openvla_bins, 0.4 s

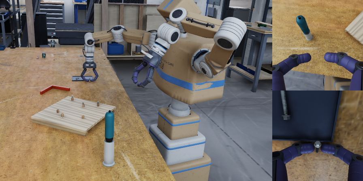R -326 -60 2048, -3 97 22, 98 -2 18, 10, tips 0 -14 129, 0 13 130. L 0 -21 1142, -53 84 10, -39 -34 85, 23, tips 0 20 130, 0 -19 131. Base. Camera 1440, 5 -93 -35

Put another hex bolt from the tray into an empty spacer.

128 128 128 128 128 128 0 128 133 125 128 122 125 128 128 128 128 128 128 46 128 128 128 128 128 128 128 128 128
